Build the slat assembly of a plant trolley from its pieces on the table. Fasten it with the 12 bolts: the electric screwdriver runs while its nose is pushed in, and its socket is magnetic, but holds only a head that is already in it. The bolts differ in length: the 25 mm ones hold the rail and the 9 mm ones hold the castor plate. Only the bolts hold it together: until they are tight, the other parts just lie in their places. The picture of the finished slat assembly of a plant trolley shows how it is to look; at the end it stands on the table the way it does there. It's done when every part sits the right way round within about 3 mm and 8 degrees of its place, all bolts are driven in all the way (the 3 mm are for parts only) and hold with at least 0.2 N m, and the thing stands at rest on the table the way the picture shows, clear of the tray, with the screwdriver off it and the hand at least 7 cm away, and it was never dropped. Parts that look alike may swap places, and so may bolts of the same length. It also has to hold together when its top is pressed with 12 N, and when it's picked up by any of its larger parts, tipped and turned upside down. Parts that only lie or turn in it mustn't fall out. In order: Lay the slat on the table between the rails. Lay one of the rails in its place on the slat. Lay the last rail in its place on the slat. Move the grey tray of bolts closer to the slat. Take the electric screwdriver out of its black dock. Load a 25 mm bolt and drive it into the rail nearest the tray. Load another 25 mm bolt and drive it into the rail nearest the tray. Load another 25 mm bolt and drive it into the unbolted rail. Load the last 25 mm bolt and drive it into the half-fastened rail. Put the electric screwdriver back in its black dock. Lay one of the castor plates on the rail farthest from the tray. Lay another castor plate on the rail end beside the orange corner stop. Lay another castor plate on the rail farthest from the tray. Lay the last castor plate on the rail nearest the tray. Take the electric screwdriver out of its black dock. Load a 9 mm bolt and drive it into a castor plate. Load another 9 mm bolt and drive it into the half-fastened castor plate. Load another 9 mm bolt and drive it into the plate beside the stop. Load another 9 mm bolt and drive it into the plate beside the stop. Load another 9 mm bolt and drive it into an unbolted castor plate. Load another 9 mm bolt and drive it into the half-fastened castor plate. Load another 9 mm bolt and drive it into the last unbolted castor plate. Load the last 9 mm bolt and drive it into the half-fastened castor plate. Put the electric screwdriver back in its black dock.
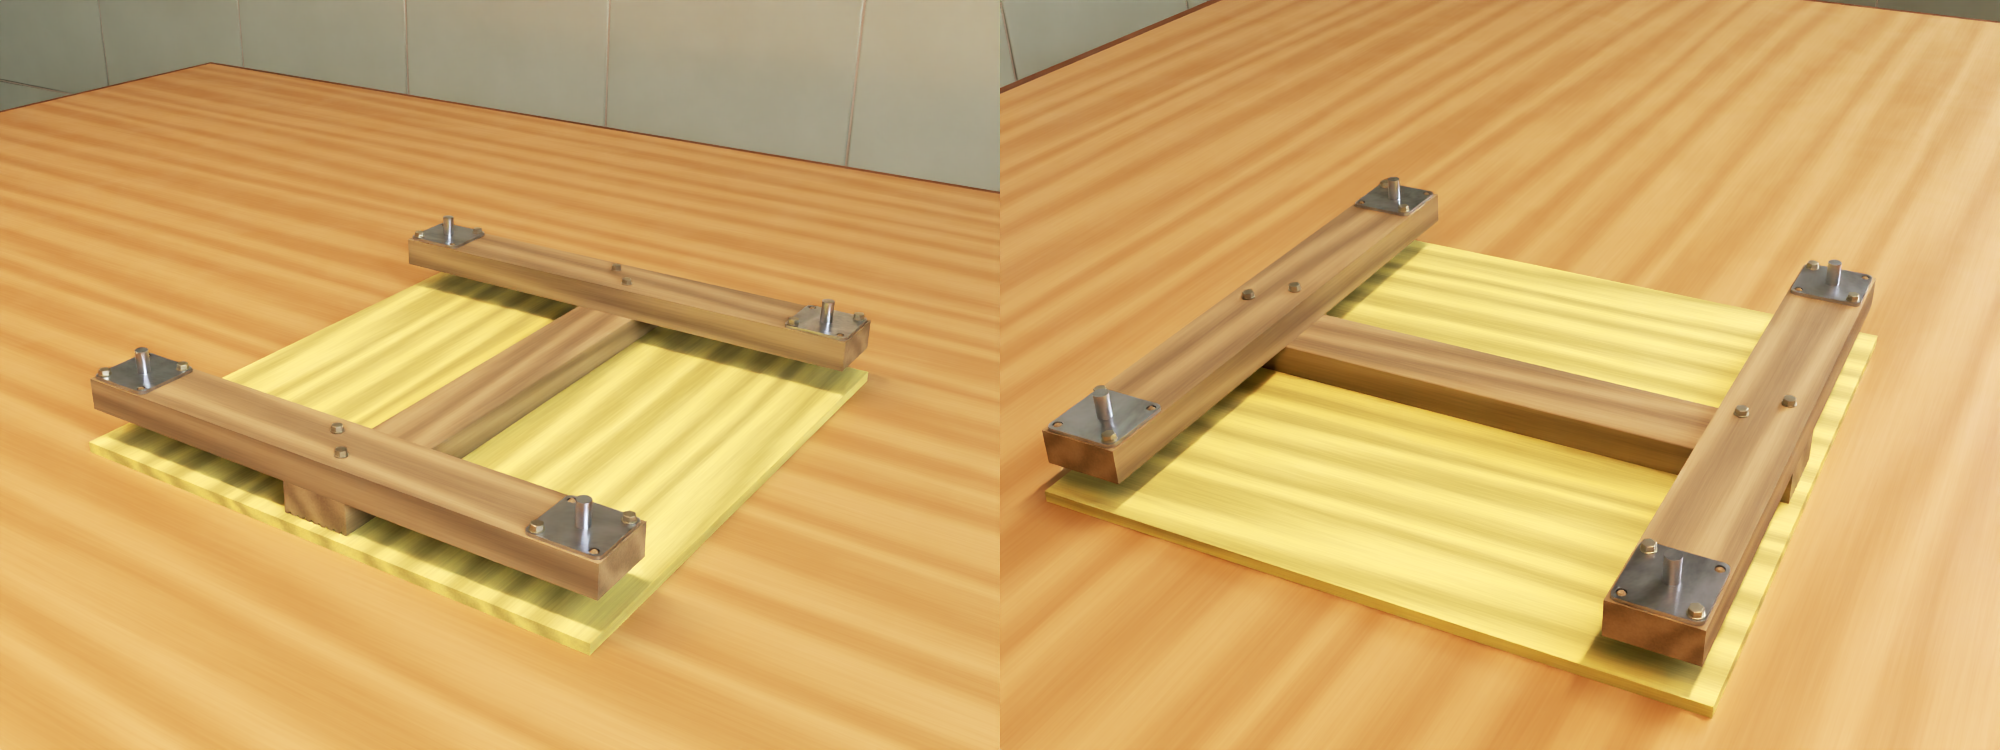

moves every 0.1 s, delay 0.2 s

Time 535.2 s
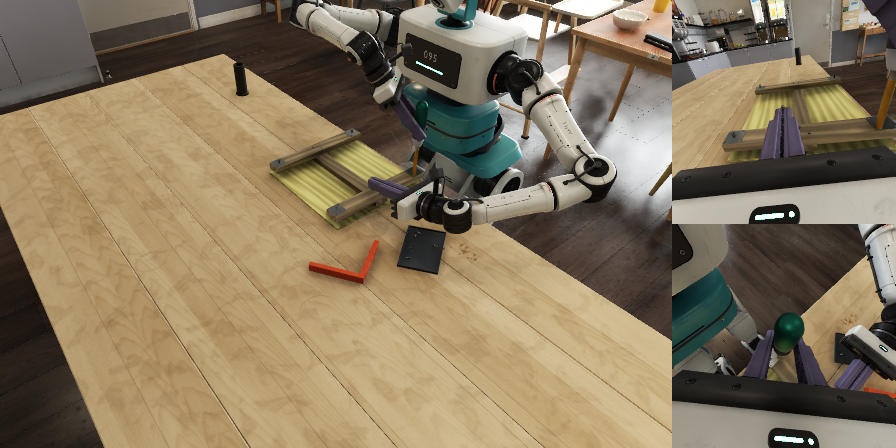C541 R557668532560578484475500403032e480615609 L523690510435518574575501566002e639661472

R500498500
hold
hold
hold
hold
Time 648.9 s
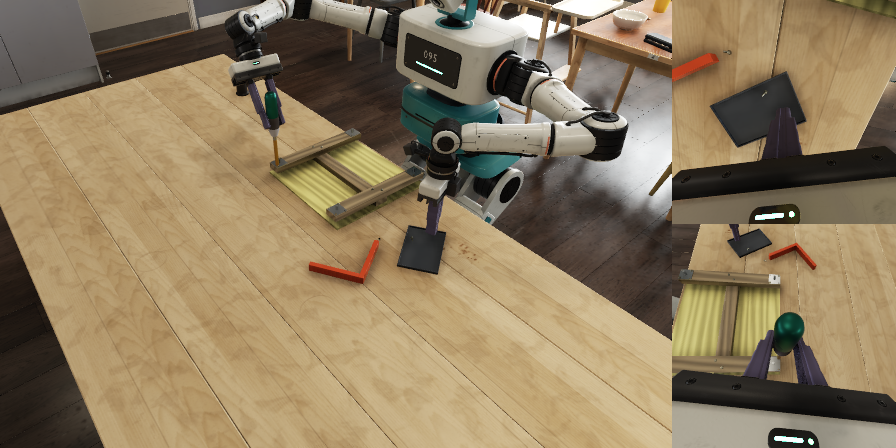C541 R461667542532578446414500449032e472621645 L558706479500600500553500585000e633632468

hold
hold
hold
hold
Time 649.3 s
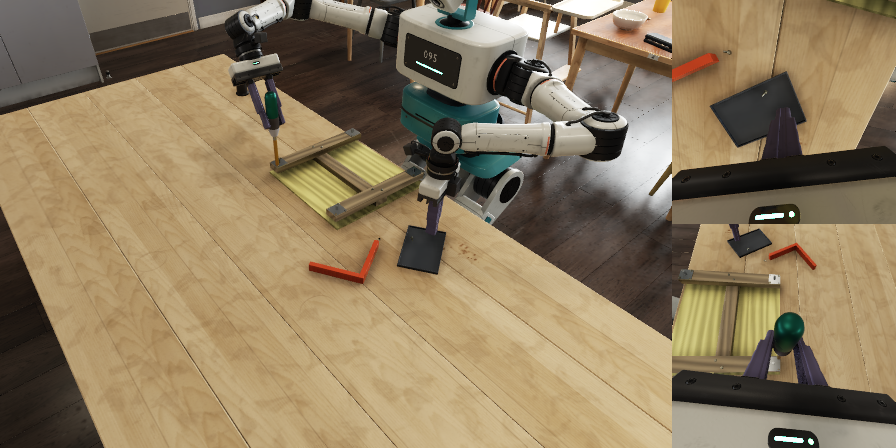C541 R461667542532578446414500449032e472621645 L558706479500600500553500585000e633632468

hold
hold
hold
hold
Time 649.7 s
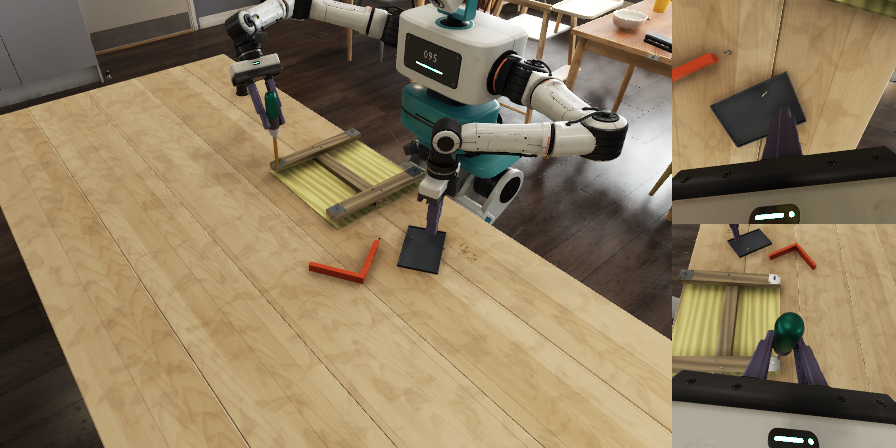C541 R461667542532578446414500449032e472621645 L558706479500600500553500585000e633632468

hold
hold
hold
hold
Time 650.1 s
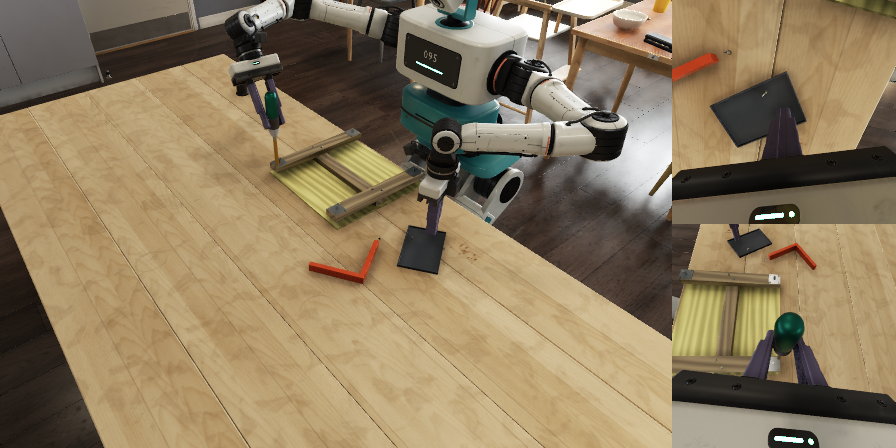C541 R461667542532578446414500449032e472621645 L558706479500600500553500585000e633632468

hold
hold
hold
hold
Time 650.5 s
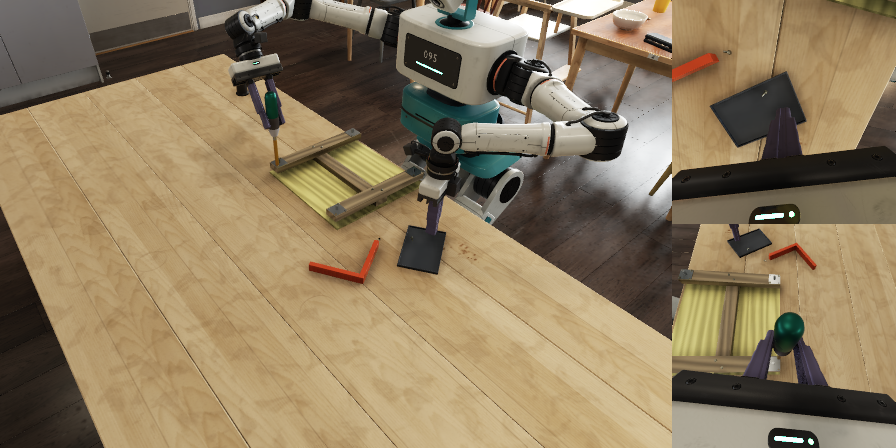C541 R461667542532578446414500449032e472621645 L558706479500600500553500585000e633632468

hold
hold
hold
hold
